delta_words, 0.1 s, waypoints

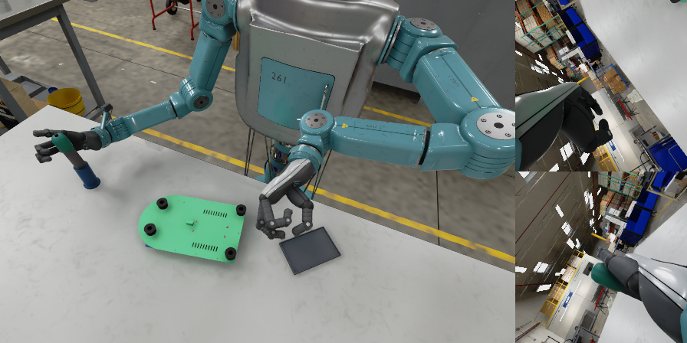R -458 539 475, 28 -40 -87, -95 0 -31, 0, tips 64 95 80, 23 81 105, 5 82 111. L 86 432 210, 23 25 -94, 97 1 24, 3, tips 18 -34 106, 18 -61 107, 7 -43 74. Base. Camera 1490, 5 77 64, 100 -7 0

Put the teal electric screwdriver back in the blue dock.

R away 1 tipaway 0t500501501i500499500m500502501 L away 1 close 1t500500500i500501500m500500498 B500500500
